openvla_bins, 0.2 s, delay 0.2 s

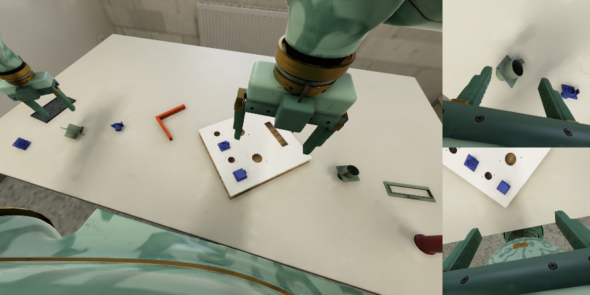R 90 -15 280, 0 53 85, 97 22 -14, 110. L -565 -130 556, -1 55 84, 93 -31 21, 70. Base. Head 15 58. Camera 512, 0 -53 -85

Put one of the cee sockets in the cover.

128 128 128 128 128 128 255 132 129 130 101 155 171 125 128 128 128 128 128
